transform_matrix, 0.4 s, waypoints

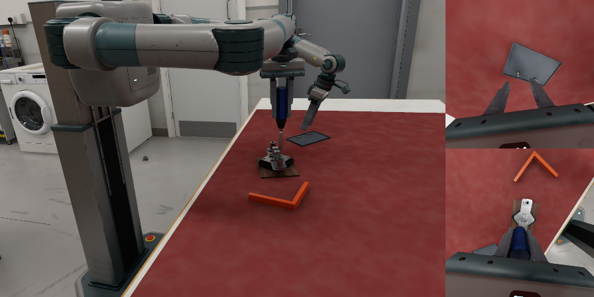R 554 69 181, 0 0 -100, -96 -29 0, 34. L 621 371 46, -33 8 -94, -24 -97 0, 56. Base. Camera 672 -957 488, -28 88 -38, 96 27 -6
right matrix: 0.294 -0.956 -0.003 0.554 -0.956 -0.294 0.002 0.069 -0.003 0.003 -1.000 0.181; gripper: 0.034
left matrix: 0.911 -0.244 -0.334 0.621 -0.230 -0.970 0.082 0.371 -0.344 0.002 -0.939 0.046; gripper: 0.056
base: 0.000 0.000 0.000

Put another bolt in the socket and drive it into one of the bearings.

right matrix: 0.294 -0.956 0.000 0.551 -0.956 -0.294 -0.001 0.071 0.001 0.000 -1.000 0.181; gripper: 0.024
left matrix: 0.910 -0.244 -0.334 0.621 -0.230 -0.970 0.082 0.371 -0.344 0.002 -0.939 0.046
